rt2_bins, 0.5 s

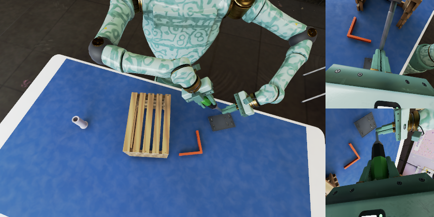R 482 111 330, 19 64 -74, -9 77 64, 34. L 453 237 189, 11 -69 -71, -99 -17 0, 2. Base. Camera 766 -79 910, -40 0 -92, -4 100 2

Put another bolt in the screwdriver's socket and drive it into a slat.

0 128 128 128 128 128 128 199 128 128 127 128 128 128 235 128 128 128
